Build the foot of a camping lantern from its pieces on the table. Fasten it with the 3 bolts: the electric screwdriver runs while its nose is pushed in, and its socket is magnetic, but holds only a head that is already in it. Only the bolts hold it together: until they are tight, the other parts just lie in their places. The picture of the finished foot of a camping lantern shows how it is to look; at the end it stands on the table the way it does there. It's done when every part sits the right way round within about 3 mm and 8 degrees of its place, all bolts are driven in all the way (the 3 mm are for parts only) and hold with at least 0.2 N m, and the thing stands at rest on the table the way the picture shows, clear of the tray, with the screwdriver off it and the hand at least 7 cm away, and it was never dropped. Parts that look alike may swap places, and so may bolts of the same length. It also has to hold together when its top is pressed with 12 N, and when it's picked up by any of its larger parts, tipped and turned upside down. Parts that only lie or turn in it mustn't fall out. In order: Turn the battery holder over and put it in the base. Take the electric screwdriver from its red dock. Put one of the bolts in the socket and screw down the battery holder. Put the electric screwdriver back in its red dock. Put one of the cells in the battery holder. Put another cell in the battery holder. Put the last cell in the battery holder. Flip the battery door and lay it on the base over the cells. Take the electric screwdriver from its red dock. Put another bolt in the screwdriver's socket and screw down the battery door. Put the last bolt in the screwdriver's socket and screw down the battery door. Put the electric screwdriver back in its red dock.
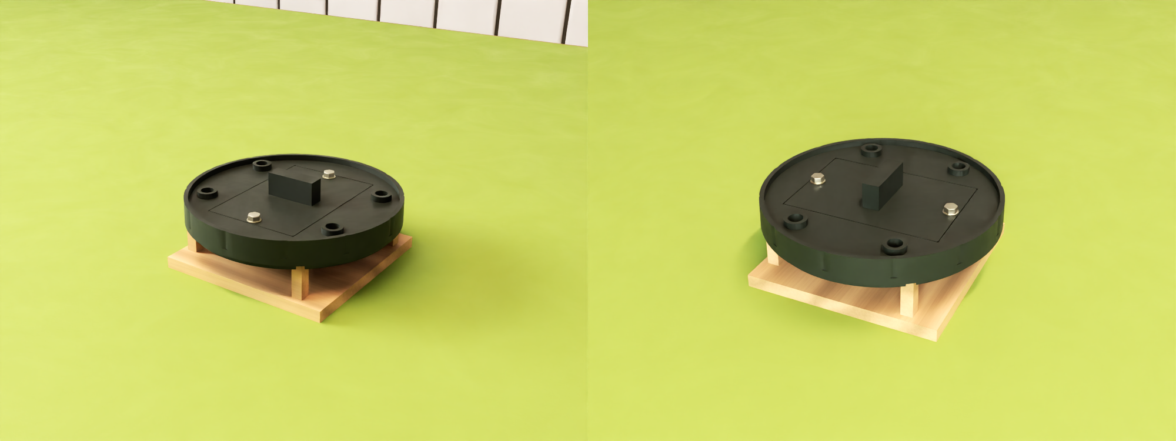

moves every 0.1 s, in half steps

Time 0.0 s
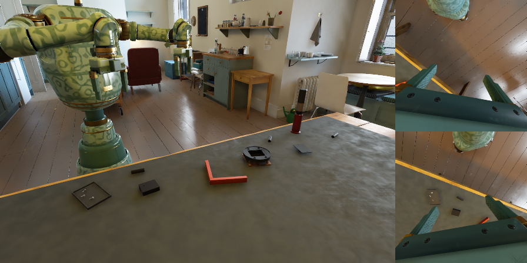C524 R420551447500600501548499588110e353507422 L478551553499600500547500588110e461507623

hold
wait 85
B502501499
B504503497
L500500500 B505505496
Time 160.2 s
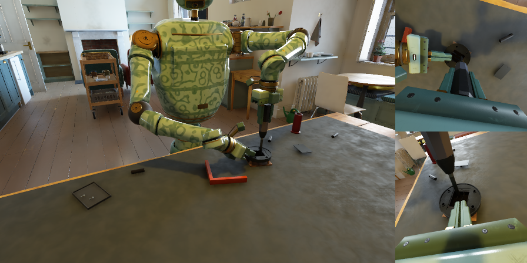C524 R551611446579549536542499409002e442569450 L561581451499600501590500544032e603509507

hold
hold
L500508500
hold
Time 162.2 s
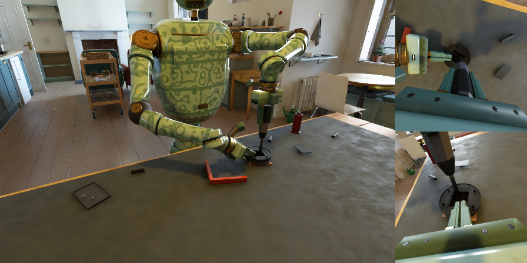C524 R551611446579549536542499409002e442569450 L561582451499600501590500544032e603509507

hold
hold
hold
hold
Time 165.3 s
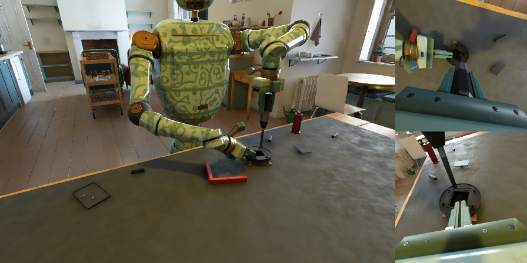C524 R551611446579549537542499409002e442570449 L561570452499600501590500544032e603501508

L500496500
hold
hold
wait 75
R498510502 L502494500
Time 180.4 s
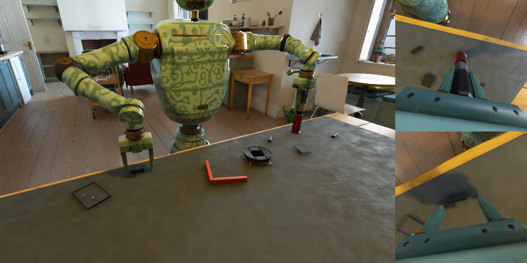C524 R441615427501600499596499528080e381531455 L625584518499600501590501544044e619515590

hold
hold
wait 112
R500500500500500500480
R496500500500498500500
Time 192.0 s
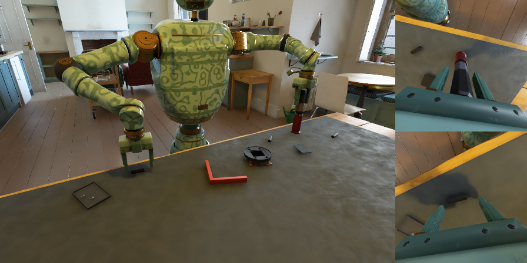C524 R441615427501600499596499528068e381531455 L625584518499600501590501544056e619515590

R492502503
R490506503500496500500
R491508505502496500500
R493510505502496500500
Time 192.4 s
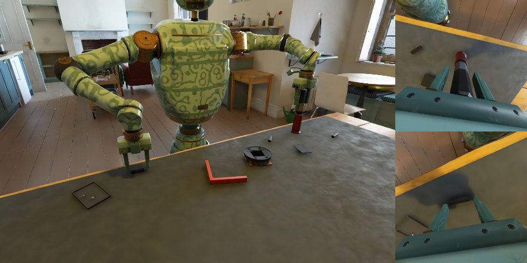C524 R440617428501600500595499531060e380530455 L625584518499600501590501544056e619515590

R494512503
R498510500
R500506500
hold
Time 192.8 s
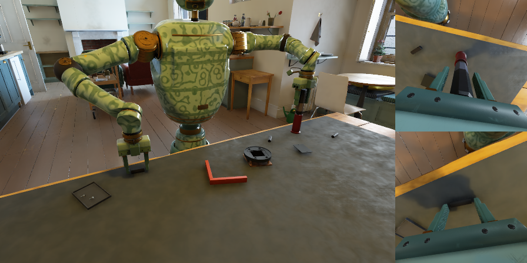C524 R439619428501600500595499532060e381531455 L625584518499600501590501544056e619515590

R498500502
R498500502500500500484
hold
hold
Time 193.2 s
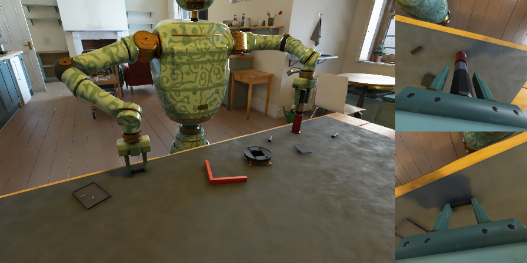C524 R439619428501600500595499532048e380531455 L625584518499600501590501544056e619515590

hold
hold
R500500500500500500495
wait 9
R500498500
R502496500 L498496500
R504490500500496500500 L498490502
R512478503500488500500 L498478502
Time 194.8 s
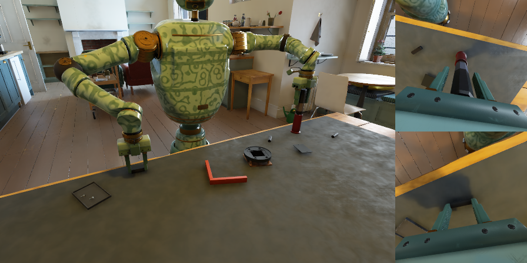C524 R439618428501600500595499533047e381531455 L625583518499600501590501544056e619515590

R521466505500478500500 L500468500
R533456506500466498500 L502460500
R545452507500456498500 L502454502
R561458507500448498500 L500448502
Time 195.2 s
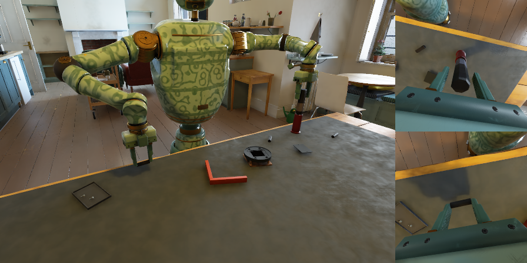C524 R446609429502600500584498554047e382530454 L625575519499600501590501544056e618515591

R576468509500442498500 L500446498
R584480510500438498500 L503454492
R588490511500438496500 L506466483500498500524
R590496513498438496500 L507486471
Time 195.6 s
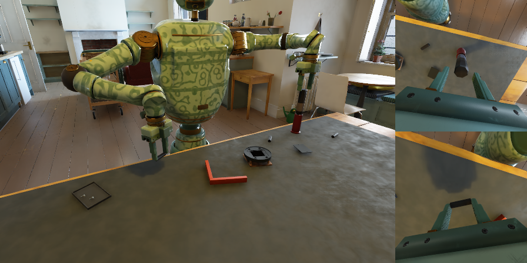C524 R463605431504600501552497586047e392537446 L625565517499600500590501544058e619514589

R593498517498438496500 L509508459500496500500
R593498515498438496500 L513532444500494500500
R593498515498438496500 L518548431500494500500
R595498519496438497500 L523558423500494500500
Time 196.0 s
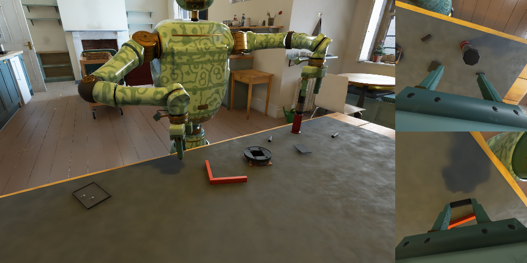C524 R483604434505600502507498600047e408545439 L628570505499600501588501548080e623512577

R595498522496438497500 L526562420498492498500e514496414
R593500523496438497500 L534562429498492498500
R591502519496438497500 L540558445498492498500
R589500515496438497500 L546562466498492498500
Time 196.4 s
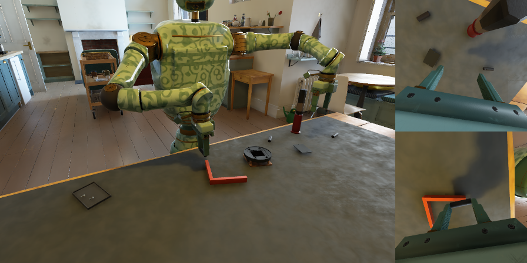C524 R503605439506600502461501592047e428551435 L635584490498600501585501553080e625512560

R589496515495438495500 L555564487498492498500
R590494513495438495500 L564564510498494498500
R590494513496438497500 L570564528498494498500
R591496515496440497500 L571564536498492498500
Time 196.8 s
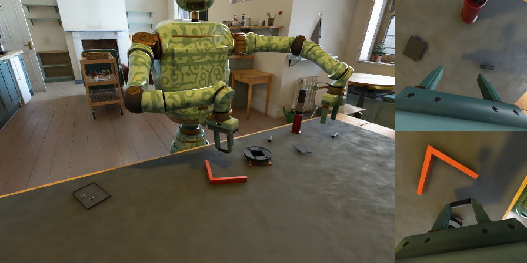C524 R523604441508600503423504564047e446552436 L648598491498600501582501557080e625518555

R591498515493440495500 L569562536498492498500
R588500511493442495500 L564554532500494498500
R584502510493444495500 L560548529500496498500
R576506509495448495500 L550540526500496498500
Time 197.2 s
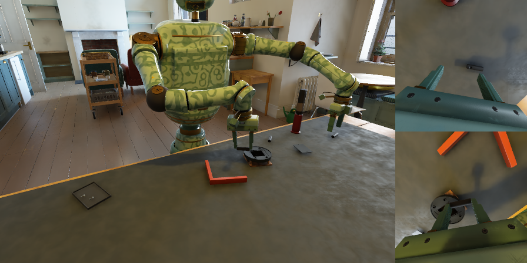C524 R542604444509600502403508524047e465553440 L662610497498600501579501561080e624525552

R567510508495452495500 L535530522500496498500
R555512507495460495500 L522520515
R541514507496470497500 L513512508
R527512505496480499500
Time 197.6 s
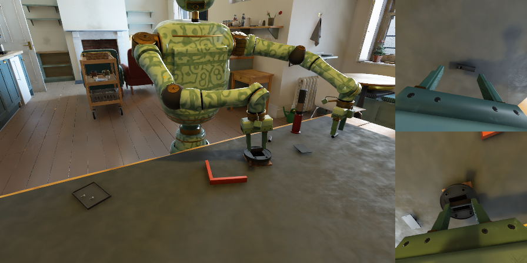C524 R555607446510599503401510493047e476553446 L667615501499600500578501562080e623529550

R516508502498488498500
R506504501
R500502500
L500500500
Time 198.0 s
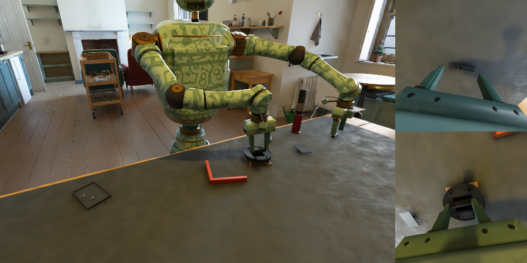C524 R557608446511599502401511488047e478553448 L668615501499600500578500562080e623529550

hold
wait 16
R500500500
R500504498498500500500
R500508498
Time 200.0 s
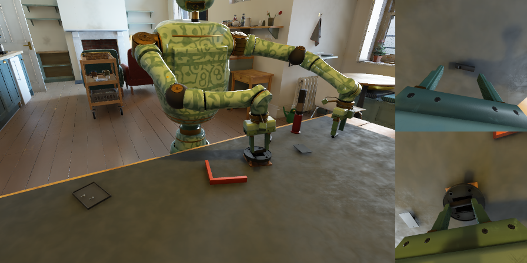C524 R557609446511599502401511488047e478553448 L668615501499600500578500562080e623529549

R498508500
R498508500
R498510500
R498508502
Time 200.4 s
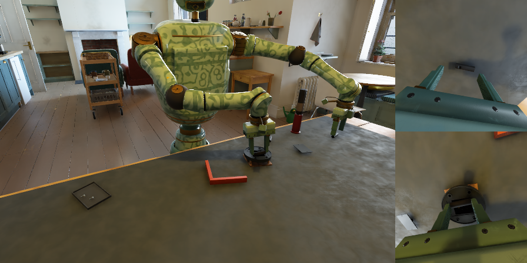C524 R557611446511599502401511488047e478554449 L668615501499600500578500562080e623529549

R500504502
R498502500
hold
R496500499
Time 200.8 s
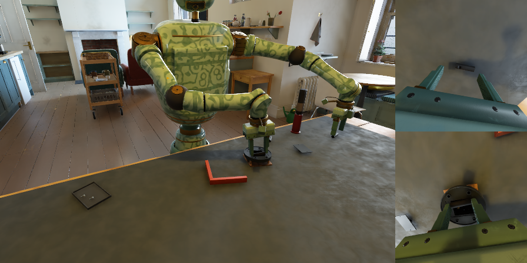C524 R557612446511599502401511488047e478555449 L668615501499600500578500562080e623529549

R496500499500500502500
R496500500499500506500
R498502500497500510500
R500504500497500512500
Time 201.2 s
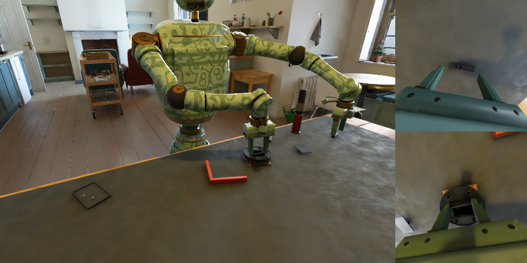C524 R556612446507600501401507488047e480554449 L668615501499600500578500562080e623529549

R500504500499500510500
R500504500499500508500
R500504500499500506500
R500502502499500504500
